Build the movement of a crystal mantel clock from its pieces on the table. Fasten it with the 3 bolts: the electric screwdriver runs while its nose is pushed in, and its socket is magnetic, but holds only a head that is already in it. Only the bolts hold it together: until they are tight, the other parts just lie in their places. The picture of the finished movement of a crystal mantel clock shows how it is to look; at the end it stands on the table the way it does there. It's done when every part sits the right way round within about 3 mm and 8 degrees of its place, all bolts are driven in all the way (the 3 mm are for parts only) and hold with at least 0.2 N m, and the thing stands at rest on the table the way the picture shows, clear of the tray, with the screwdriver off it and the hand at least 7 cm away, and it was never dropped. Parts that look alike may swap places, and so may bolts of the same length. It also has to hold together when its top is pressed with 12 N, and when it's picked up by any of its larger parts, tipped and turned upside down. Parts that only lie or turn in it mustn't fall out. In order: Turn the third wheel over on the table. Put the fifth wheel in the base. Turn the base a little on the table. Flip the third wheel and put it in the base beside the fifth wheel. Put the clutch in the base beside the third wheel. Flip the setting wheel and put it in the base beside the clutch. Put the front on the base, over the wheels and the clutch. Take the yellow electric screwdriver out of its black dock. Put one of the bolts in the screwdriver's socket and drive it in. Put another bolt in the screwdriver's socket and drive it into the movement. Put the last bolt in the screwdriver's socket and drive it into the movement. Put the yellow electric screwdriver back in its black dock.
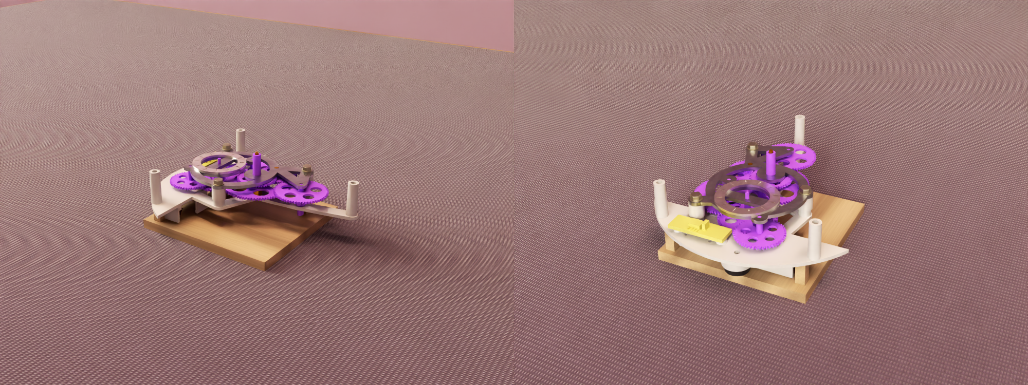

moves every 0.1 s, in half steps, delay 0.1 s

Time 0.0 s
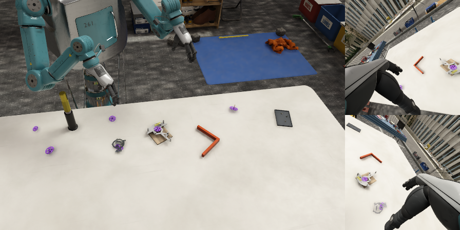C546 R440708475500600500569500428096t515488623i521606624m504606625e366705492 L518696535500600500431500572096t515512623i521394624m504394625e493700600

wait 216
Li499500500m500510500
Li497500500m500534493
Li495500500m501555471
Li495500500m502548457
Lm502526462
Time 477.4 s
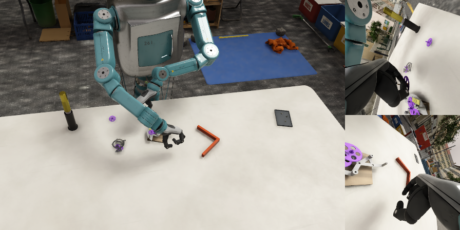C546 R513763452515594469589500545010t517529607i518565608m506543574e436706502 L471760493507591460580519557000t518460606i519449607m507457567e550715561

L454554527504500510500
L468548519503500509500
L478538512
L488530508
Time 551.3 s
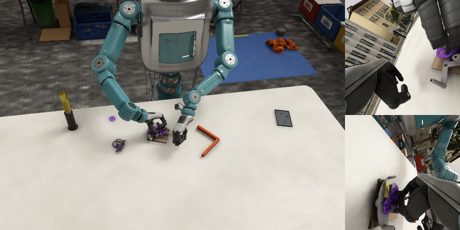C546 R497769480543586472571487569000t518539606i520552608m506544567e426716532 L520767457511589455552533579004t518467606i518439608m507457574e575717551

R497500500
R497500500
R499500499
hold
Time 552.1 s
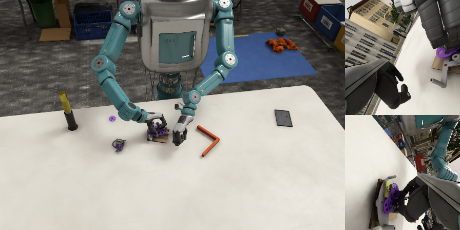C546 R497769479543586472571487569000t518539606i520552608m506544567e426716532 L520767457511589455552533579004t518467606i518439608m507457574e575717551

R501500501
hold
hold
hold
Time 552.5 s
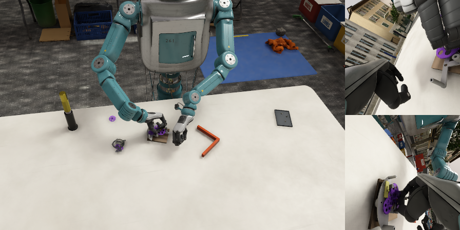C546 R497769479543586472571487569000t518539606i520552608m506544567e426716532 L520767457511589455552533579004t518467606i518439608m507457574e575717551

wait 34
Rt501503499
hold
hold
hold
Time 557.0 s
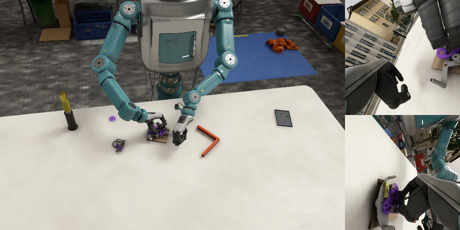C546 R497770479542586473571487569000t519539606i520551608m506544567e426716532 L520767457511589455552533579004t518467606i518439608m507457574e575717551

hold
R500502500500496500500
hold
R499502501497498497500
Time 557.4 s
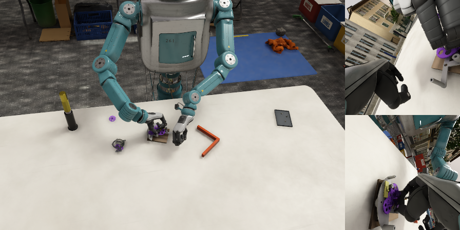C546 R497770480542587475570486570000t519539606i520551608m506544567e428716531 L520766457511589455552533579004t518467606i518439608m507457574e575717551

hold
R500502500497502500500
R500502500497504500500e489496503
R500502500497506500500
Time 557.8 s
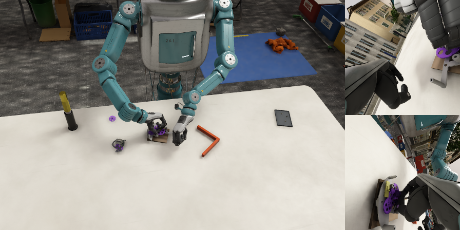C546 R497770480542587473570487570000t519539606i520551608m506544567e426716532 L520767457511589455552533579004t518467606i518439608m507457574e575717551

R500502500499506499500
R500502503497506497500
hold
R500502500499498499500
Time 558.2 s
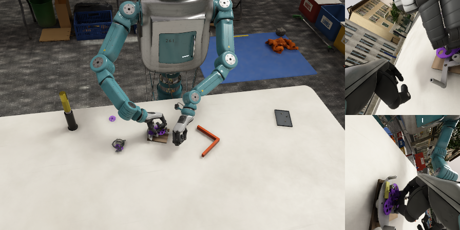C546 R497770480542585470573488567000t519539606i520551608m506544567e423716533 L520767457511589455552533579004t518467606i518439608m507457574e575717551

R499502499499496499500
R500502500499494499500
R500500500496494498500
R500500500
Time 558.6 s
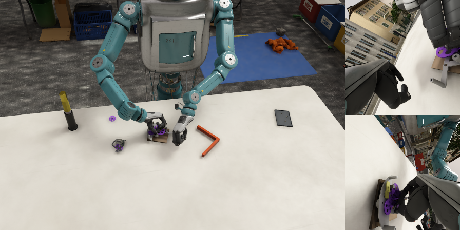C546 R497770480544585470571488570000t519539606i520551608m506544567e424716533 L520767457511589455552533579004t518467606i518439608m507457574e575717551

Ri500498499
R500500500499502499500
hold
R500500500499502499500
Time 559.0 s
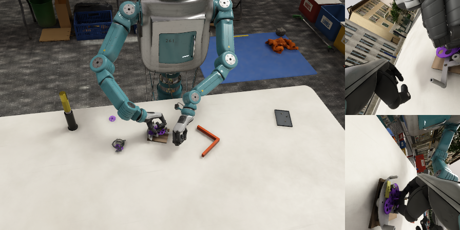C546 R497770480545584469571488570000t519539606i519551608m506544567e423716533 L520767457511589455552533579004t518467606i518439608m507457574e575717551

hold
hold
Rt500503498
hold
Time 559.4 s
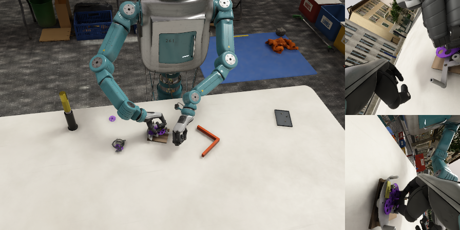C546 R497770480545584468571488570000t519539606i519551608m506544567e423717533 L520767457511589455552533579004t518467606i518439608m507457574e575717551

hold
hold
hold
hold
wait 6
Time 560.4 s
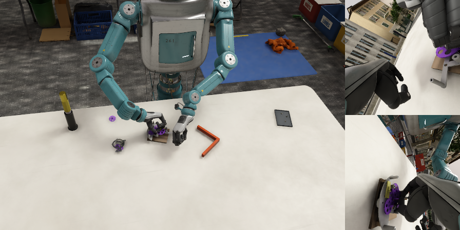C546 R497770480545584468571488570000t519539606i519551608m506544567e423717533 L520767457511589455552533579004t518467606i518439608m507457574e575717551

hold
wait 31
R500500500501500501500
R501500499503500506500
R501500499504500507500
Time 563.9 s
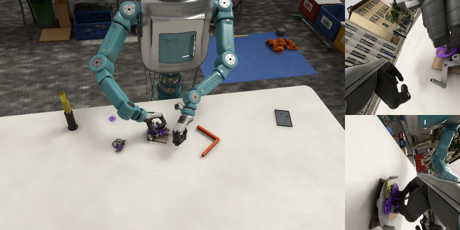C546 R497770480543585469571489570000t518539606i519552608m506544567e424716533 L520767457511589455552533579004t518467606i518439608m507457574e575717551

hold
R500500500501500501500t500502499i500499500
Rt500501500i500499500
Rt500499500i500501500
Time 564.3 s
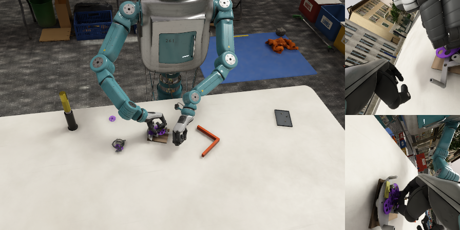C546 R497770480542586470571489569000t518539606i519552608m506544567e424716532 L520767457511589455552533579004t518467606i518439608m507457574e575717551

Rt500498500i500502500
Rt500497500i500503500
Rt500493500i499508500m500500502
Ri499508500m500499504
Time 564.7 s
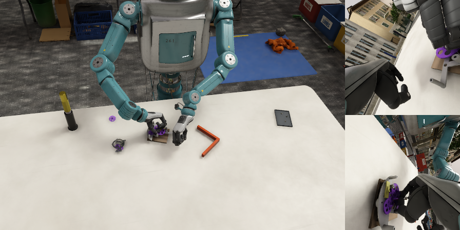C546 R497770480542586470571489569000t518536606i519555608m506544567e424716532 L520767457511589455552533579004t518467606i518439608m507457574e575717551

Rt499497500m500499505
Rm500499504
Rm500500502
Rm500500502
R500496500
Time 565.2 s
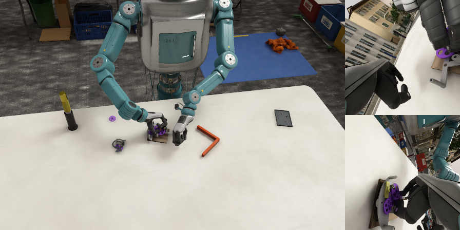C546 R497770480542586470571489569004t518533606i518561608m506543573e424716532 L520767457511589455552533579004t518467606i518439608m507457574e575717551

R501490499
R500484500
R500474500
R499462501
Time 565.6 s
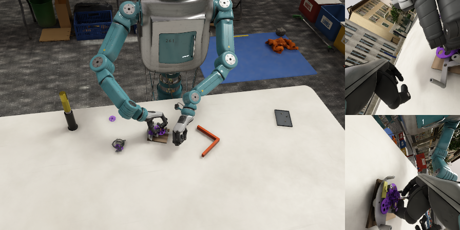C546 R497767480542586470571489569004t517533606i518561608m506543574e423714532 L520767457511589455552533579004t518467606i518439608m507457574e575717551

R499462501
R499478501
hold
hold
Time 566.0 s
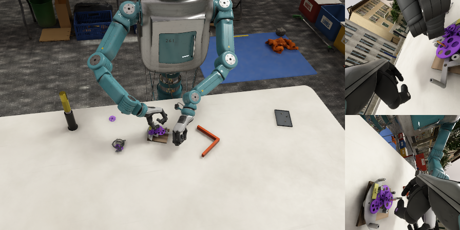C546 R497761480542586470571490569004t517533606i518561608m506543574e422713532 L520767457511589455552533579004t518467606i518439608m507457574e575717551

hold
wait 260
R494498500501502501500t500496500i499503499
R479488507507506502500t499491500i498509499
R459480515513510502500t499488501i498513499
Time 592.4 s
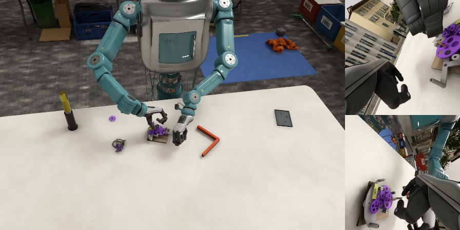C546 R495760480541587471573489568010t517529606i517565608m506543574e420712532 L520767457511589455552533579004t518467606i518439608m507457574e575717551

R437478521517516503500t499490502
R427482525522522506500t499494500e441476528
R429488524525524506500i500502500
R434490521525524506500
